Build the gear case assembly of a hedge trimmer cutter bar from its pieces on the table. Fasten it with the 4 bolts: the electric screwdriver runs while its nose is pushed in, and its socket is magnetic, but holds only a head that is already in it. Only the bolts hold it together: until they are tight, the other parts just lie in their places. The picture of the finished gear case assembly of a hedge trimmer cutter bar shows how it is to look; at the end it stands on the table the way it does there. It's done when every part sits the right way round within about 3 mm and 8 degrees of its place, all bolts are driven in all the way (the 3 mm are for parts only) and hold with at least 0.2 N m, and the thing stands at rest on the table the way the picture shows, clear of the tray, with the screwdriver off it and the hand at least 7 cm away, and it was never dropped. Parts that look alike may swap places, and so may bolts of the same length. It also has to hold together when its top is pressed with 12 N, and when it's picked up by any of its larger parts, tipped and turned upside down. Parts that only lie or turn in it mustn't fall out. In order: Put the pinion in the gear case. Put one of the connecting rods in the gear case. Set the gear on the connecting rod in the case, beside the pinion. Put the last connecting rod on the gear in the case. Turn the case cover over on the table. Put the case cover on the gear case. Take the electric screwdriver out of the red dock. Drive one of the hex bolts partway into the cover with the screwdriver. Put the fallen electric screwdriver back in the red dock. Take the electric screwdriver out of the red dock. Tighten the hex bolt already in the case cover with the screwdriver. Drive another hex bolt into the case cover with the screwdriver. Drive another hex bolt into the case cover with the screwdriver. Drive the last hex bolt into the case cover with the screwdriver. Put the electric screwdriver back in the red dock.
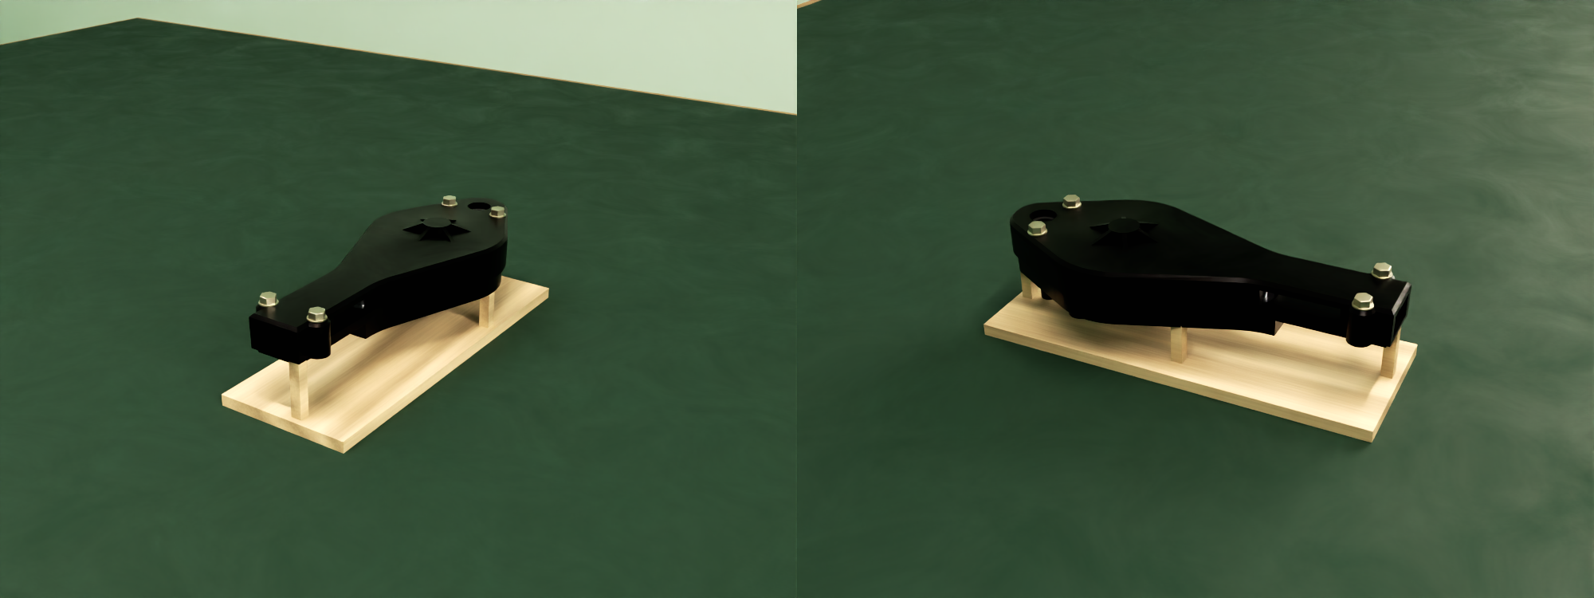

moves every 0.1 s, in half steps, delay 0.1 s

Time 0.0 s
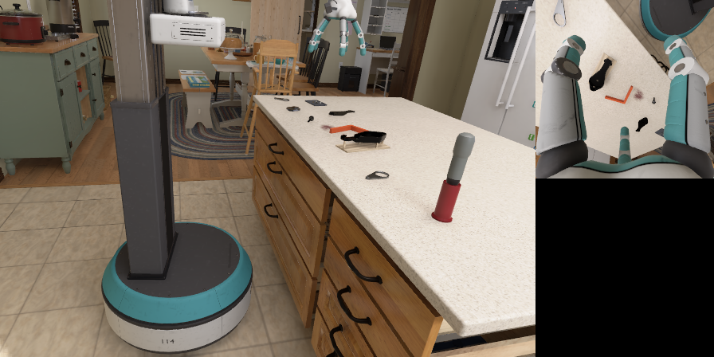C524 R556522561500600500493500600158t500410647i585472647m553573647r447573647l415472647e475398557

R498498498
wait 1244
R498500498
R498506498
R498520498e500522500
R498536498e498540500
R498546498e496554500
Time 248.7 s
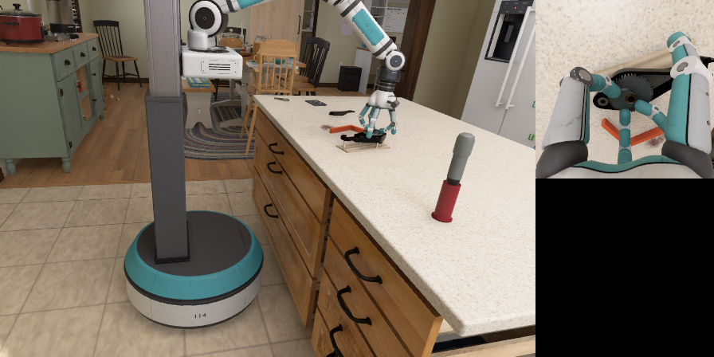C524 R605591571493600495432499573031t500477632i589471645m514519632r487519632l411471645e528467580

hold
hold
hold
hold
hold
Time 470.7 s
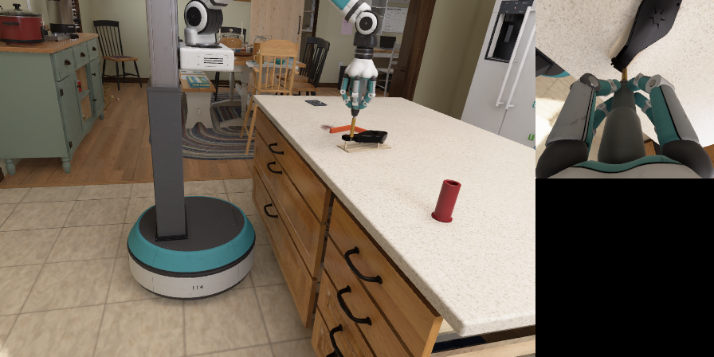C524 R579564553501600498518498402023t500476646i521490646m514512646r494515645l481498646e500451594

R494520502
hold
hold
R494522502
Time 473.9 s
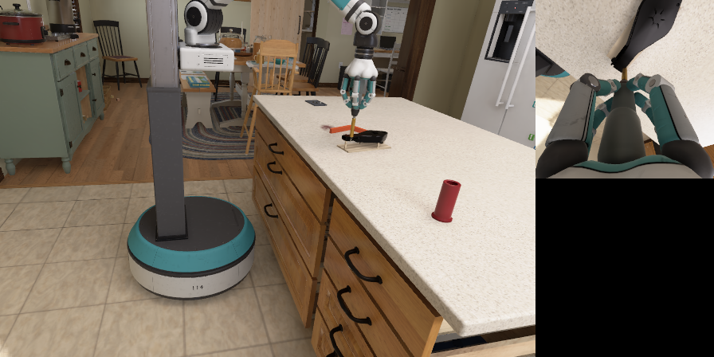C524 R579564553501600498518498402024t500476646i521490646m514512646r494515645l481499646e500451594

hold
hold
hold
hold
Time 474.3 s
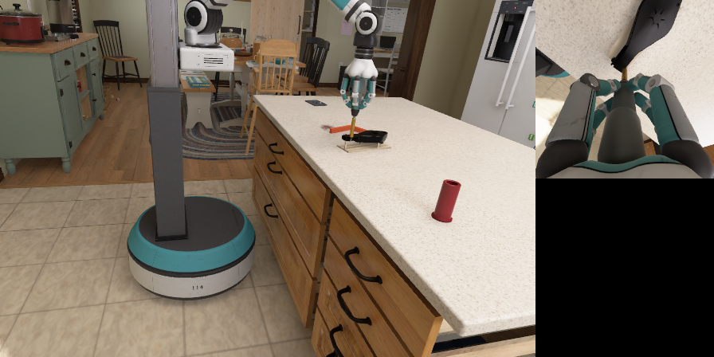C524 R579564553501600498518498402024t500476646i521490646m514512646r494515645l481499646e500451594

hold
hold
hold
Rr511477483
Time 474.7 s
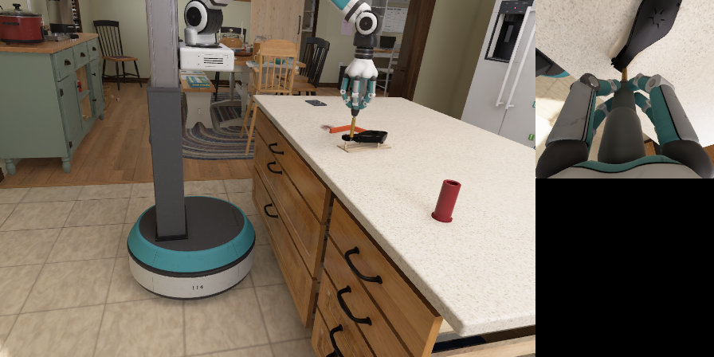C524 R579564553501600498518498402024t500476646i521490646m514512646r494515645l481499646e500451594

hold
hold
hold
hold
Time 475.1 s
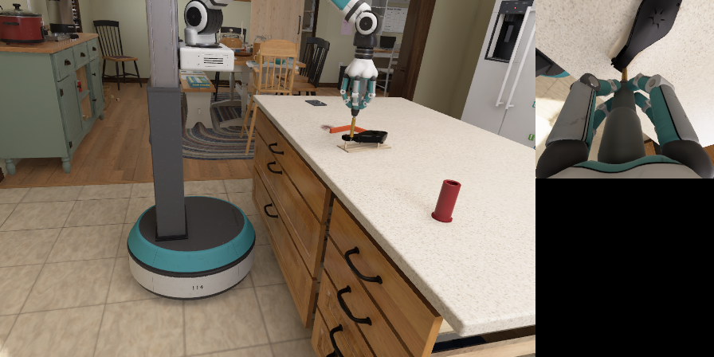C524 R579564553501600498518498402024t500476646i521490646m514512646r494515645l481499646e500451594

hold
hold
hold
hold
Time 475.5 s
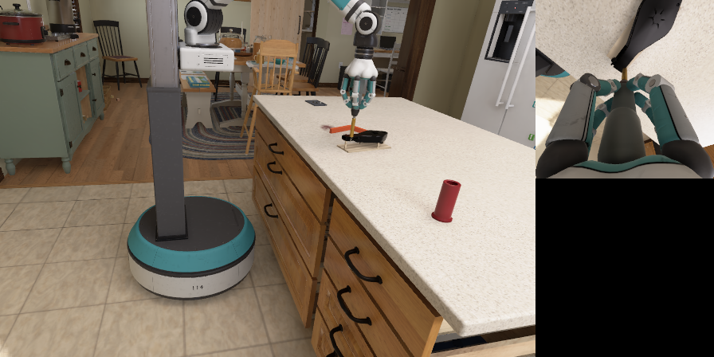C524 R579564553501600498518498402024t500476646i521490646m514512646r494515645l481499646e500451594

hold
hold
hold
hold
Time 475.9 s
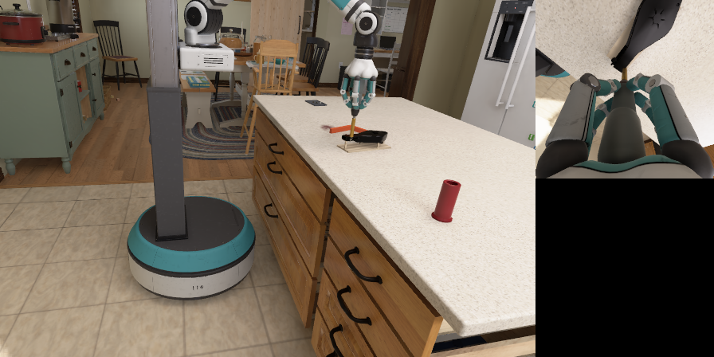C524 R579564553501600498518498402024t500476646i521490646m514512646r494515645l481499646e500451594

hold
hold
hold
hold
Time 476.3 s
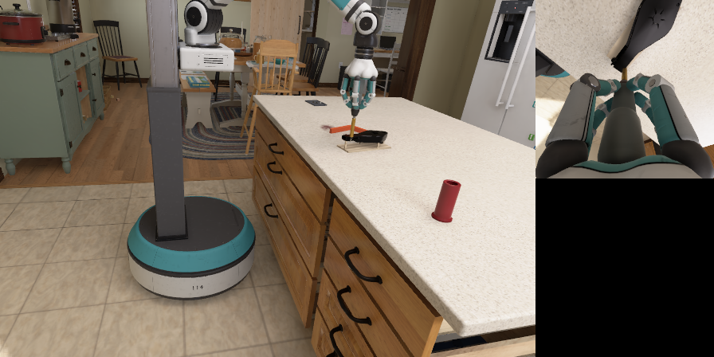C524 R579564553501600498518498402024t500476646i521490646m514512646r494515645l481499646e500451594

hold
hold
hold
hold
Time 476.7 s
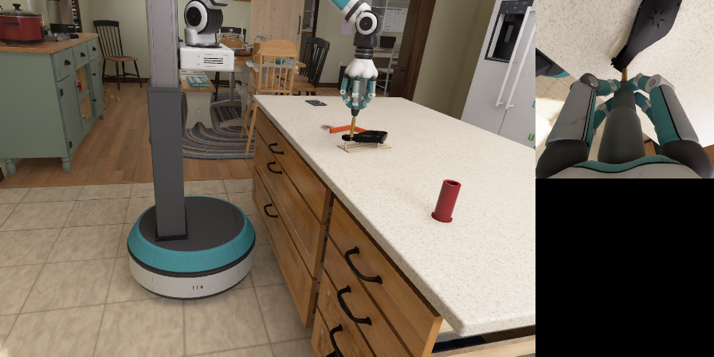C524 R579564553501600498518498402024t500476646i521490646m514512646r494516645l481499646e500451594

hold
hold
hold
hold
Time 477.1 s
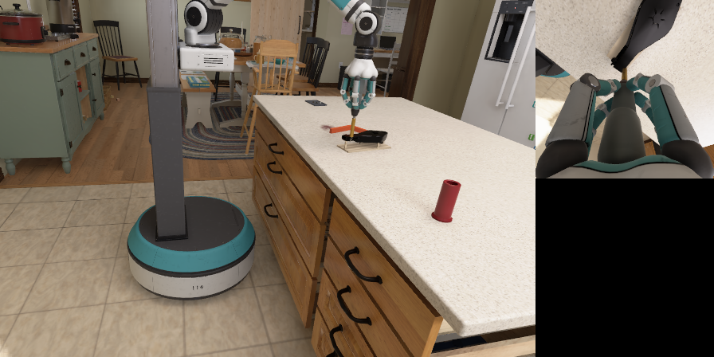C524 R579564553501600498518498402024t500476646i521490646m514512646r494516645l481499646e500451594

hold
hold
hold
hold
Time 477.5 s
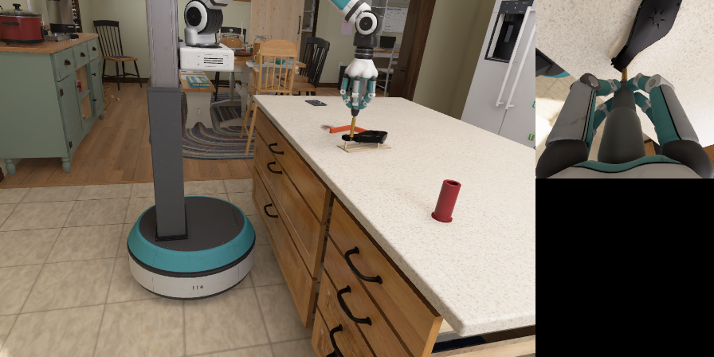C524 R579564553501600498518498402024t500476646i521490646m514512646r494516645l481499646e500451594

hold
hold
hold
hold
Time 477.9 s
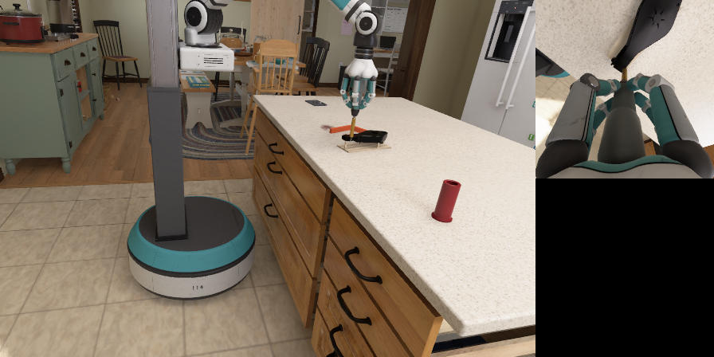C524 R579564553501600498518498402024t500476646i521490646m514512646r494516645l481499646e500451594

hold
hold
hold
hold
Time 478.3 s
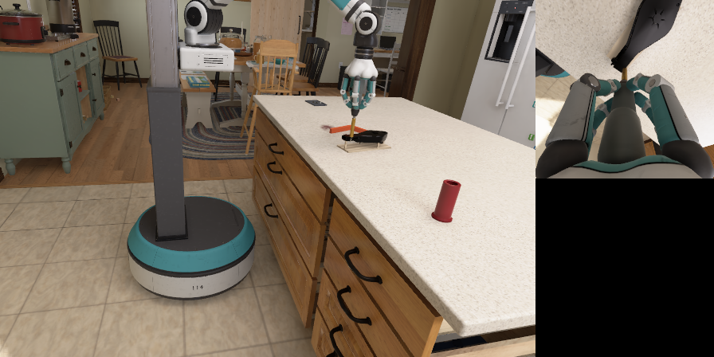C524 R579564553501600498518498402024t500476646i521490646m514512646r494516645l481499646e500451594

hold
hold
hold
hold
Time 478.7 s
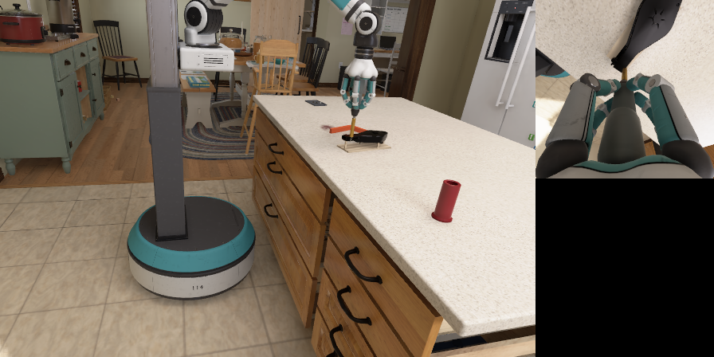C524 R579564553501600498518498402024t500476646i521490646m514512646r494516645l481499646e500451594

hold
hold
hold
hold
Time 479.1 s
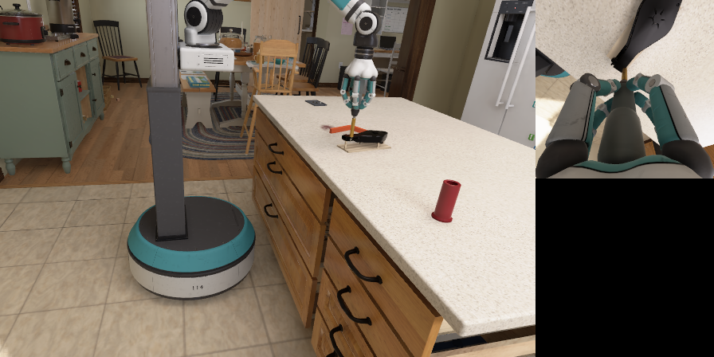C524 R579564553501600498518498402024t500476646i520490646m515512646r495516645l481499646e500451594

hold
hold
hold
hold
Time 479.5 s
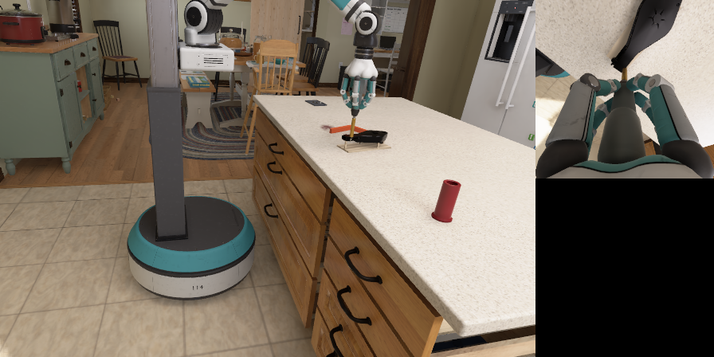C524 R579564553501600498518498402024t500476646i520490646m515512646r495516645l481499646e500451594

hold
hold
hold
hold
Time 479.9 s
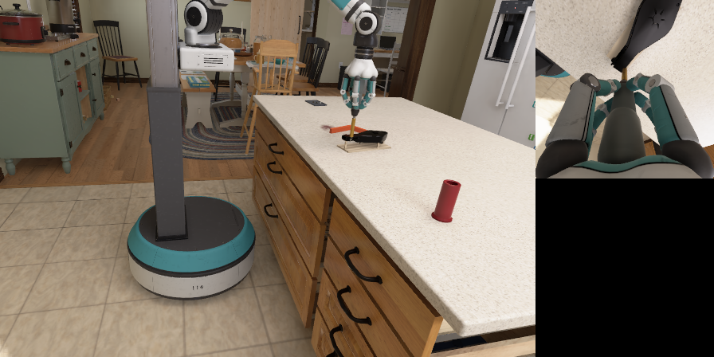C524 R579564553501600498518498402024t500476646i520489646m515512646r495516645l481500645e500451594

hold
hold
hold
hold
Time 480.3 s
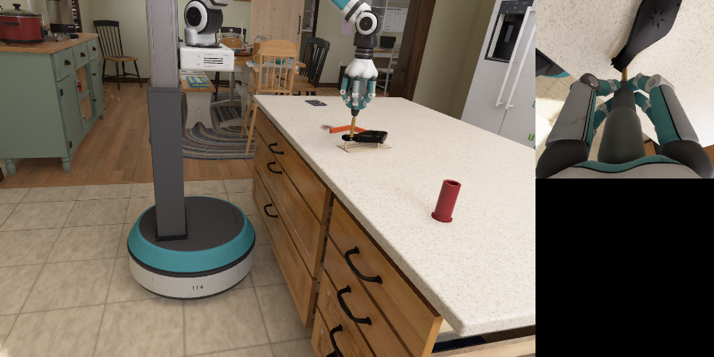C524 R579564553501600498518498402024t500476646i520489646m515512646r495516645l481500645e500451594

hold
hold
hold
hold
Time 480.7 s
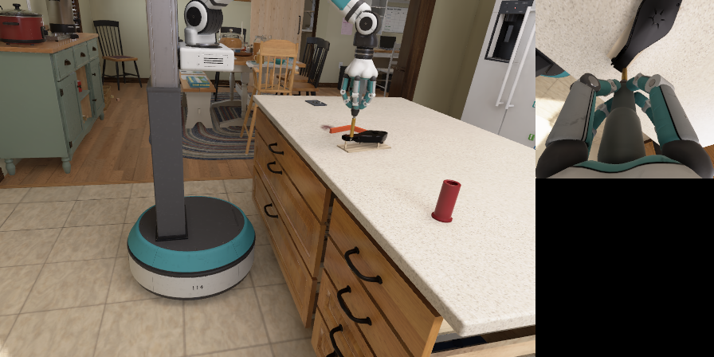C524 R579564553501600498518498402024t500476646i520489646m515512646r495516645l481500645e500451594

hold
hold
hold
hold
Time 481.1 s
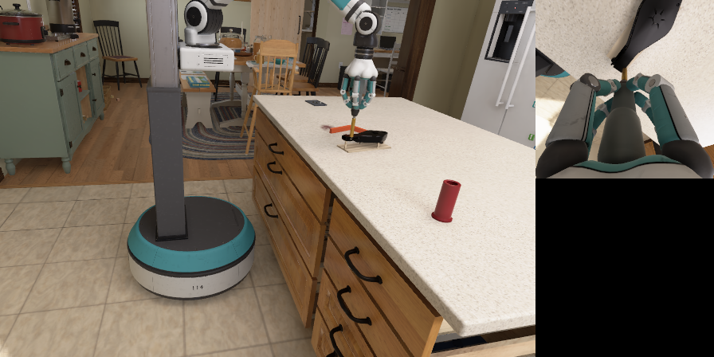C524 R579564553501600498518498402024t500476646i520489646m515512646r495516645l481500645e500451594

hold
hold
hold
hold
